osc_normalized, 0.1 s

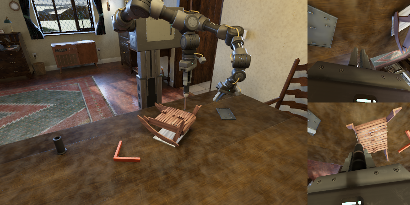R 547 -40 314, 0 1 -100, 50 -87 0, 31. L 524 213 140, -35 -32 -88, -16 -91 39, 9. Base. Camera 1287 -552 657, -81 34 -47, 40 92 -2

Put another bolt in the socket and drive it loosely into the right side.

[0.000, 0.000, 0.000, 0.000, 0.000, 0.000, 1.00, 0.013, 0.043, -0.037, 0.119, -0.007, 0.195, 0.82, 0.000, 0.000, 0.000]
